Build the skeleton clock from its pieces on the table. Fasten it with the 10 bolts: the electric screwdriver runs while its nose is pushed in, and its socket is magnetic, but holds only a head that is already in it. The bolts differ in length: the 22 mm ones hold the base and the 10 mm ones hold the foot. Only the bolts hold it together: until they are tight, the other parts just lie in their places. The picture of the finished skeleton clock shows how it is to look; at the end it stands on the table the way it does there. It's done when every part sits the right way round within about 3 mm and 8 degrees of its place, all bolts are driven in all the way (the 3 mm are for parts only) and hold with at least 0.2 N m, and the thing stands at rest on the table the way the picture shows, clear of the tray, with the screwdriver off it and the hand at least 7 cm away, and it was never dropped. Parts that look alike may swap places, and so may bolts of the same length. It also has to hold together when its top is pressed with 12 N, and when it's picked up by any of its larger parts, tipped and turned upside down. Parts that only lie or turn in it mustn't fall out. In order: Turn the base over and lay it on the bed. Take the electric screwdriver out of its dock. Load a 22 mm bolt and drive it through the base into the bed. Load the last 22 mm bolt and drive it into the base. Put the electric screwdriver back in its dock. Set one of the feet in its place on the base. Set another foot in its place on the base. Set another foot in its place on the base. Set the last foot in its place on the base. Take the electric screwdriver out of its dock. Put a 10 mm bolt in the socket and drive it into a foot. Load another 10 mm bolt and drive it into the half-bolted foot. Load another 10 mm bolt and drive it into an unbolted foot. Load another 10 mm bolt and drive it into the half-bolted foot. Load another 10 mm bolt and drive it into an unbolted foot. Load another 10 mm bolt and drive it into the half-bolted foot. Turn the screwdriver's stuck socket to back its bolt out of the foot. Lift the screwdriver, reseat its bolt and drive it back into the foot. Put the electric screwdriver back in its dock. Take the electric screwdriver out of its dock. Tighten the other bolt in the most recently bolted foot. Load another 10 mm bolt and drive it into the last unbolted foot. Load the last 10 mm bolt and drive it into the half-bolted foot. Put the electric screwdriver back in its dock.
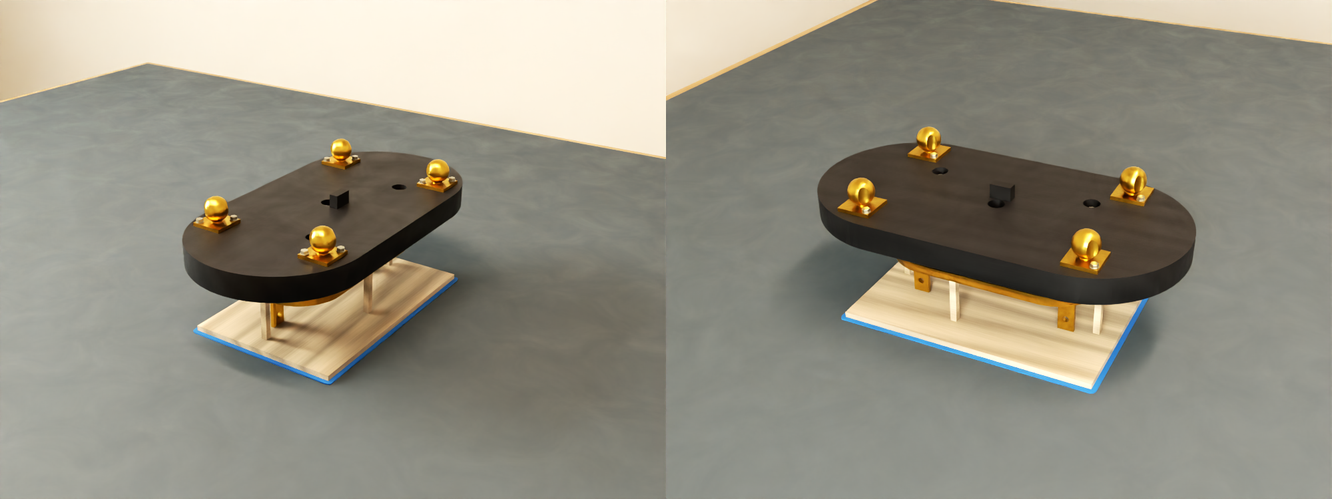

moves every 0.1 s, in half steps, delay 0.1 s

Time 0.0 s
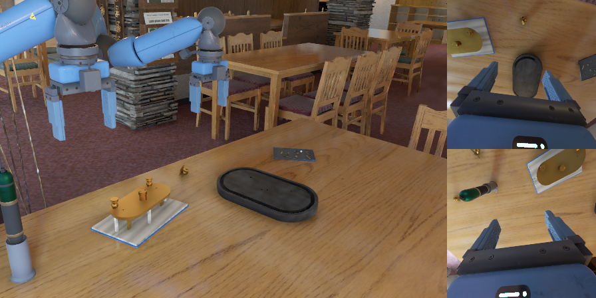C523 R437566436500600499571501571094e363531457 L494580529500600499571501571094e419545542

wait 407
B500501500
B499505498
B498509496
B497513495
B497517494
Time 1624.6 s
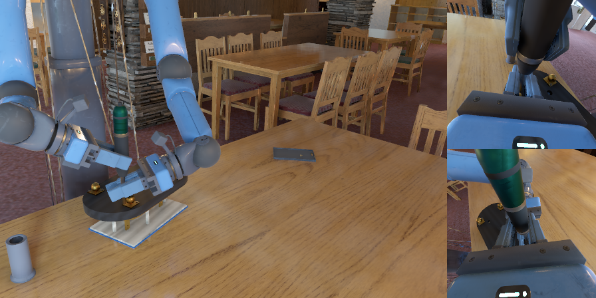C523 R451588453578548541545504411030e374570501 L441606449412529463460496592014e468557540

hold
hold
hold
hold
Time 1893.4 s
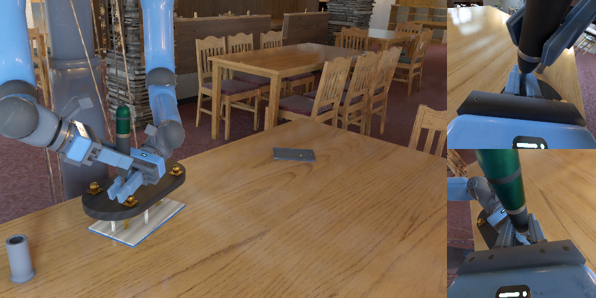C523 R452587453574552542545507411030e375569500 L445606446458531415410491542014e454572572

hold
hold
hold
hold
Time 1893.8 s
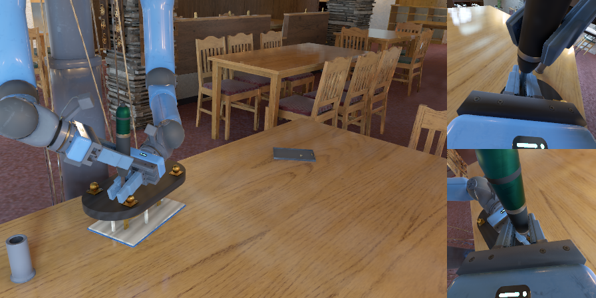C523 R452587453574552542545507411030e375569500 L445606446458531415409491541014e454573572

hold
hold
hold
hold
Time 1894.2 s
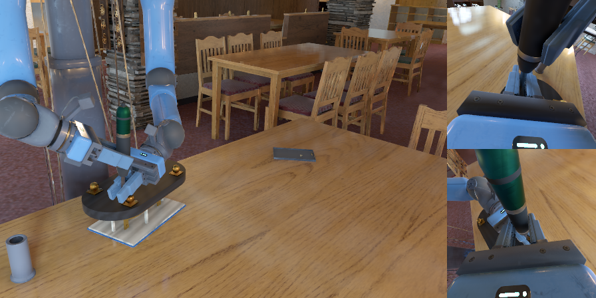C523 R452587453574552542545507411030e375569500 L445606446458531415409491541014e454573572

hold
hold
hold
hold
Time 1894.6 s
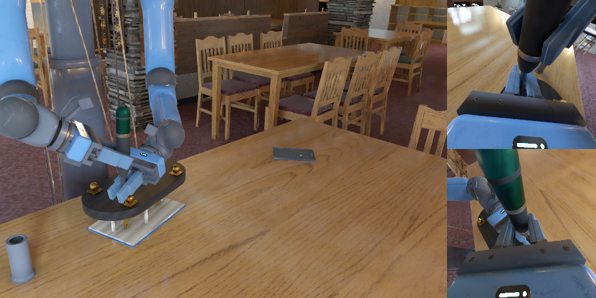C523 R452587453574552542545507411030e375569500 L445606446458531415410491542014e454573572

hold
hold
hold
hold
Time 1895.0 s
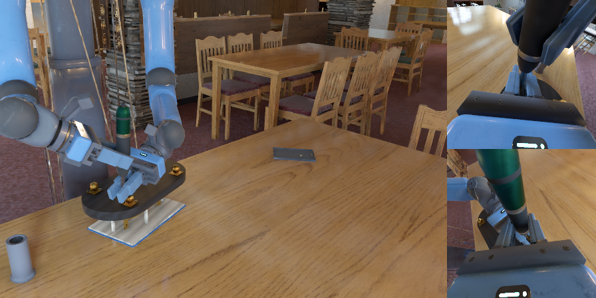C523 R451587453574552542545508411030e375569500 L445606446458531415410490542014e454573572

hold
hold
hold
hold
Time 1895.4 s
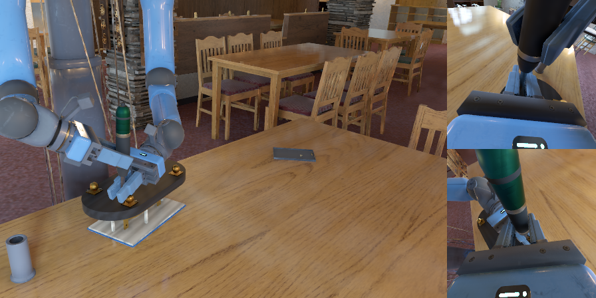C523 R451587453575552542545507411030e375569500 L445606446458531415409491541014e454573572

hold
hold
hold
hold
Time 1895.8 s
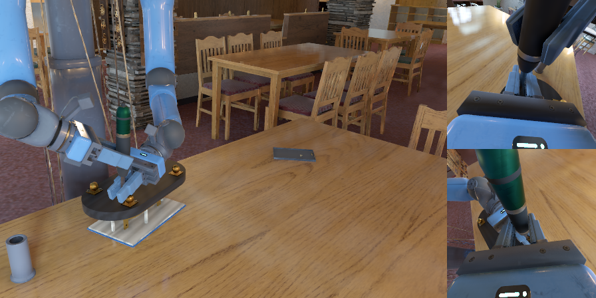C523 R452587453575552542545508411030e375569500 L445606446457531415410490542014e454573572

hold
hold
hold
hold
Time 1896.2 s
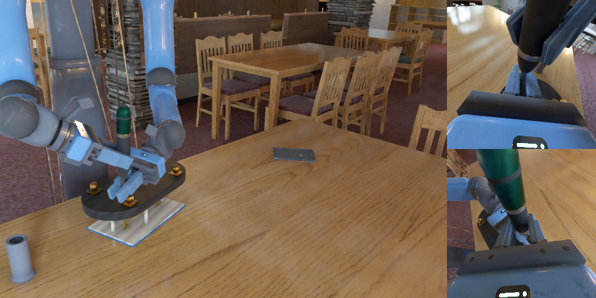C523 R452587453574552542545508411030e375569500 L445606446457531415410490542014e454572572

hold
hold
hold
hold
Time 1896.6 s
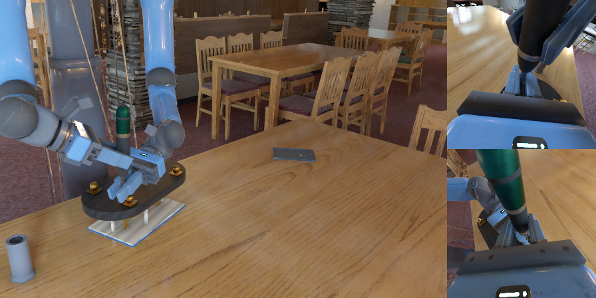C523 R452587453574552542545507411030e375569500 L445606446457531415410490542014e454573572

hold
hold
hold
hold
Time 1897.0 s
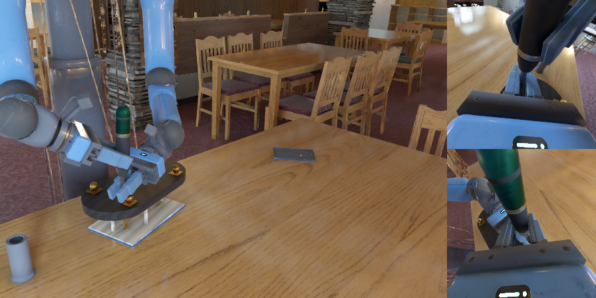C523 R451587453575552542545507411030e375569500 L445606446458531415410491542014e454573573

hold
hold
L502500498500500500514
R502500498 L502500498500502502505
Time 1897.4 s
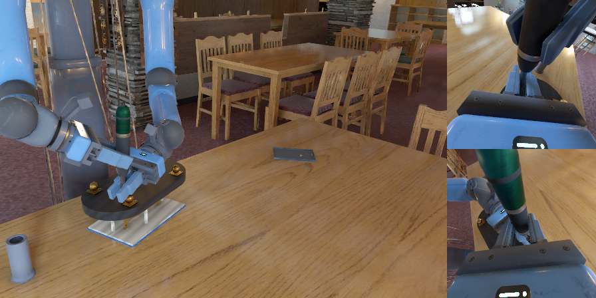C523 R451587453575552542545507411030e375569500 L445606446458531415410491542014e454573573

R502500498 L502502498500502500500
R500500498 L498502500502514498500
R499498496 L494500503502526498500
R499498496500500500500 L494500503500532500500
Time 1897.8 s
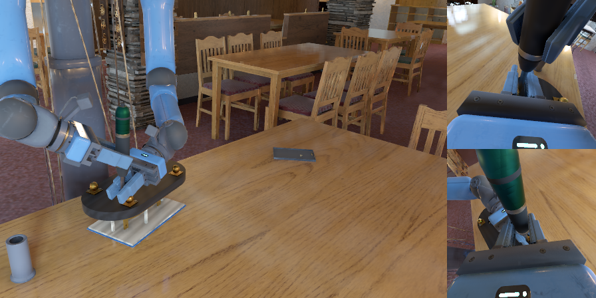C523 R451587453575551542545508411029e375569500 L444607446451532418413491548019e455572571

R501498496 L494500503500532502500
L492498503500532502500
R502498498500500498500 L493498505498532502500
L493498507498532502500
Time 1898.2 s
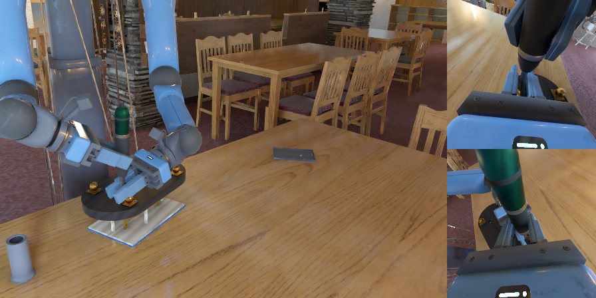C523 R451587452574551543546509411029e375569499 L443606447433530432427491568019e459570562

R502498500 L495498507498532502500
L495498507498532502500
R502498500499502496500 L495498509498532502500
L495498507498534502500
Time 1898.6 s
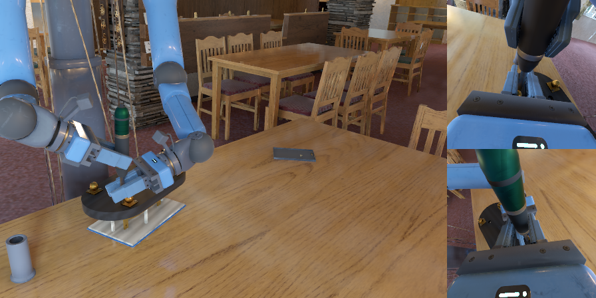C523 R451587452574551543546509411030e375569499 L442606449418528450446491583019e464564551

L497498505500530500500
L499498504500516500500
L500500502500506500500
R502500502 L500500502
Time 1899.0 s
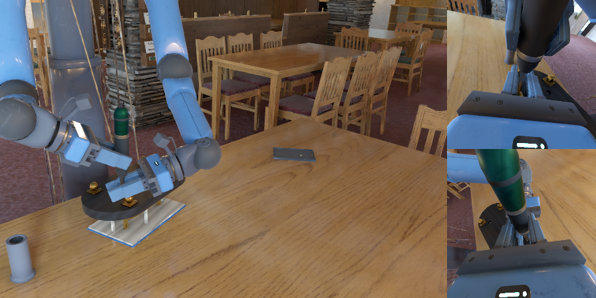C523 R451587452574551543545509411030e375569499 L441606450411527464461491591019e469557539

L500500500500500500481
hold
R502500500
hold
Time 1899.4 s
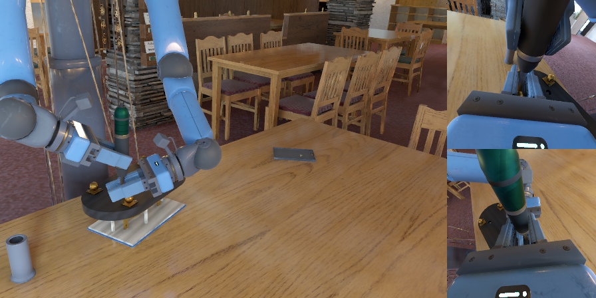C523 R451587452575551543545509411029e375569499 L441606450410527464461491592019e469556538

hold
hold
hold
hold
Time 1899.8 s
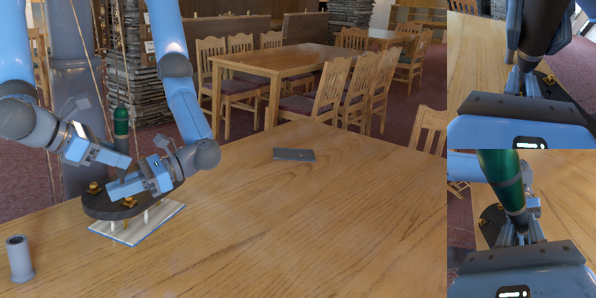C523 R451587452574551543545509411030e375569499 L441606450410526464461491592014e469556538

hold
hold
hold
hold
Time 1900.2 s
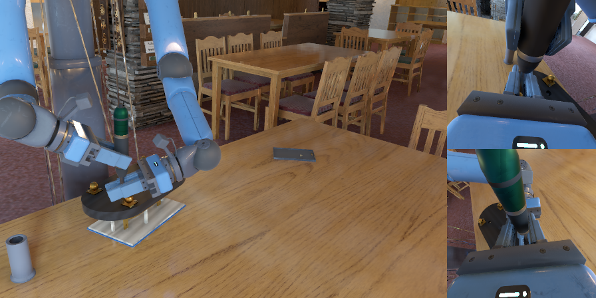C523 R451587452575551543545509411030e375569499 L441606449410526464461492592014e469556538

hold
hold
hold
hold
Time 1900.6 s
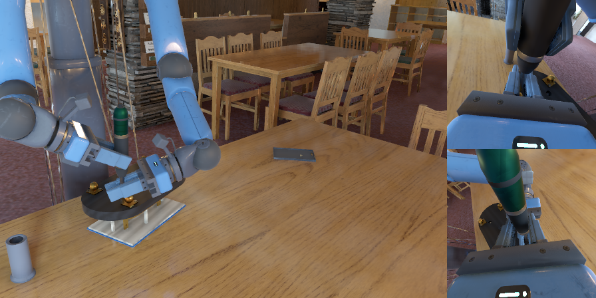C523 R451587452575551543545509411030e375569499 L440606449410526464461491592014e469556538

hold
hold
hold
hold
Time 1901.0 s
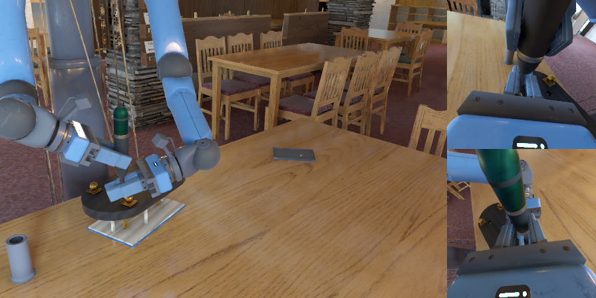C523 R451587452575551543545509411030e375569499 L440606449410526464461491592014e469556538

hold
R505502503498500498500 L508500501500492498500
R507502505496500501500 L510500498498484500500
R507500505494500501500 L510498498496482501500
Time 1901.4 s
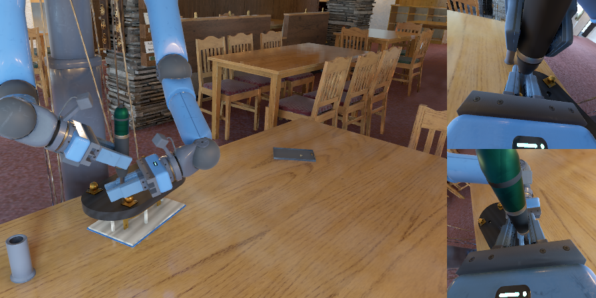C523 R451587452574552543545509411030e375569499 L441606449412527461458491590014e468557539

R507502503 L510498498496482503500
R504502501496500499500 L508498499496480503500
R503500504494502499500 L508498499496482501500
L508498499498482500500
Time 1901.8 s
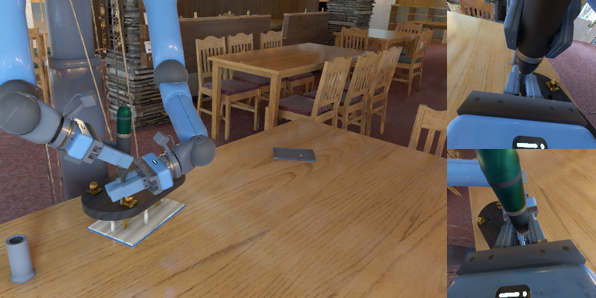C523 R452587453573555542546507411030e376569500 L441606449417524449446492584014e465563548

L510498497500480500500
L510500497500480500500
L510500497500482500500
L510500498502482500500
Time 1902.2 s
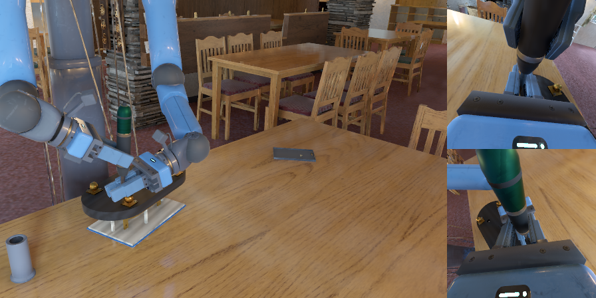C523 R451587453573555541545506411030e375569501 L442606448425524438435492576014e462567555

L510500498502482500500
L510500498502482500500
L510500498502480500500
L510500498502480500500
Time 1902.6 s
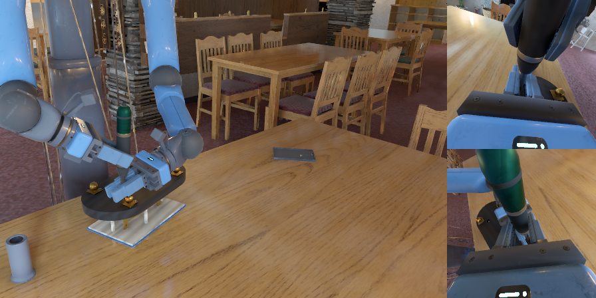C523 R451587453573555540545506411030e375569501 L443606447434525430426492567014e460569561

L510500500502482500500
L508500501502484502500
L508500501502482500500
L510500500500480498500
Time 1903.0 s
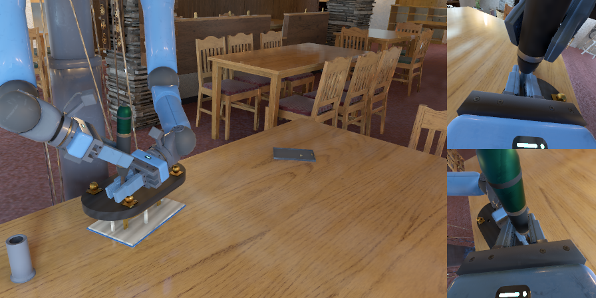C523 R451587453573555541545506411030e375569500 L443606446444526422418491556014e457571566

L510500500502482500500
L510502500502482500500
L510500500502484500500
L509500503502488500500
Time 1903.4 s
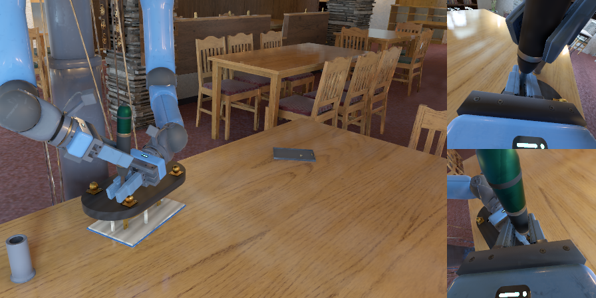C523 R451587453573555540545506411029e375569501 L444606446455527415411491545014e455572571

hold
hold
hold
hold
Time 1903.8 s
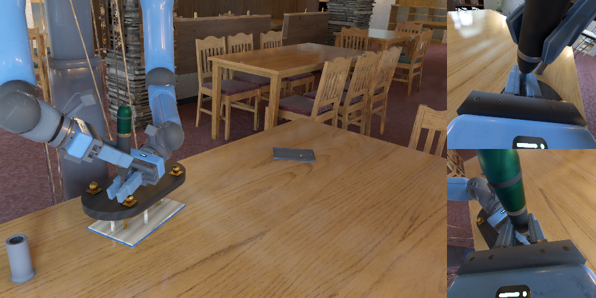C523 R451587453573555540545506411030e375569501 L445606446458528414409491541014e454573573

hold
hold
L504500501500500500500
hold
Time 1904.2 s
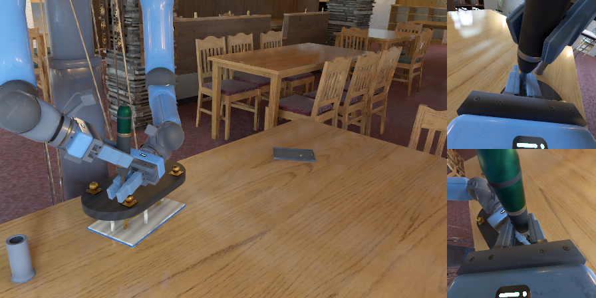C523 R451587453573555540545506411030e375569501 L445606446457528414410491542014e454573573

hold
hold
hold
hold
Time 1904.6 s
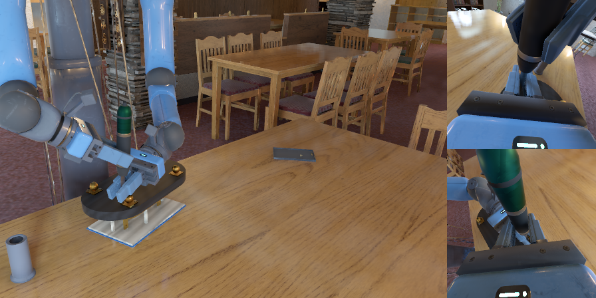C523 R451587453573555540545506411030e375569501 L445606446457528414410491542014e454573573

hold
hold
hold
hold
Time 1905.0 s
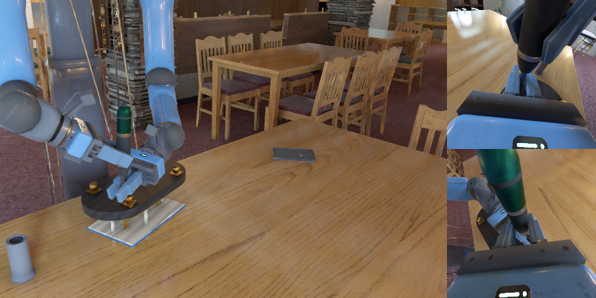C523 R451587453573555540545506411030e375569501 L445606446457527414410491542014e454573573

hold
hold
hold
hold
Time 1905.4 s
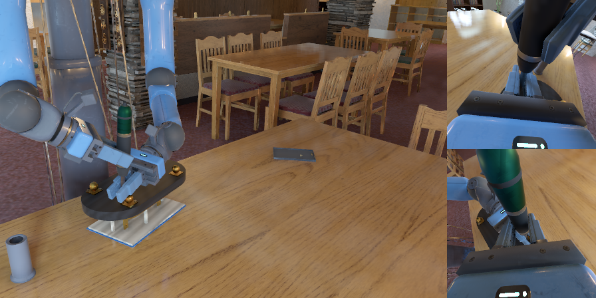C523 R451587453573555540545506411030e375569501 L445606446457527414410491542014e454573572

hold
hold
hold
hold
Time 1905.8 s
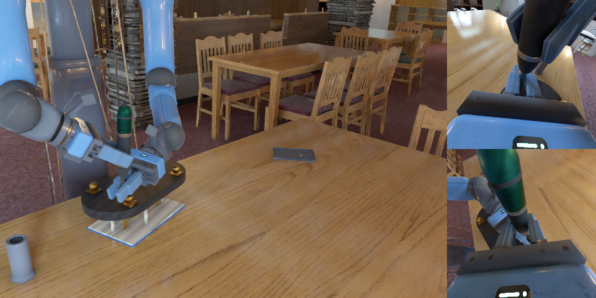C523 R452587453573556540545506411030e375569501 L445606446456527414410490543014e454573572

hold
hold
hold
hold
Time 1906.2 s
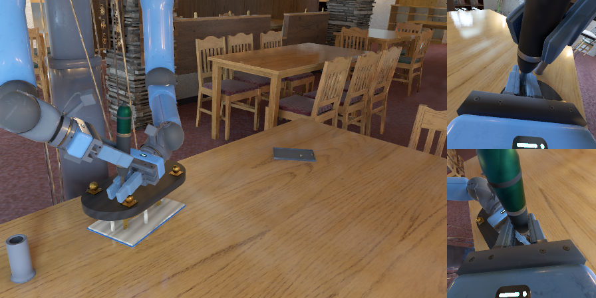C523 R451587453573555541545506411030e375569501 L445606446458528414409491541014e454573573

hold
hold
R502500500 L504500501500500500515
L506502501500498500505
